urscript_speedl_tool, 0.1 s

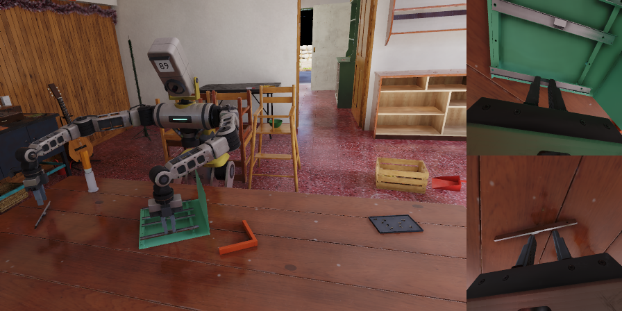R -864 594 1114, -1 100 0, -27 0 96, 34. L -267 617 885, 0 100 1, 96 -1 27, 17. Base. Camera 1417, -2 37 93, 100 6 0

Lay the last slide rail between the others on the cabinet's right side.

speedl(in_tool([0.000, 0.000, 0.000, 0.00, 0.00, 0.00]), a=5) # right
rq_move(177) # right
speedl(in_tool([0.000, 0.000, 0.021, 0.00, 0.00, 0.00]), a=5) # left
rq_move(255) # left
set_base([0.000, 0.000, 0.00])
